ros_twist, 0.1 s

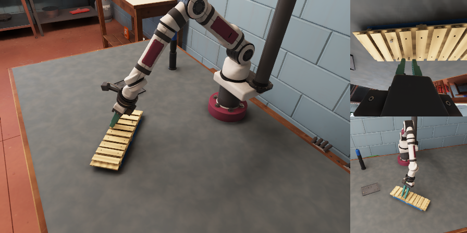R 486 -109 54, 27 -37 -89, 79 62 -2, 18. Camera 667 580 685, -42 -63 -66, -85 53 4

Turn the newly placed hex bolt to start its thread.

twist: {linear: {x: 0.004, y: -0.006, z: -0.004}, angular: {x: 0.62, y: 0.45, z: -0.06}}
gripper: {position: 0.018}
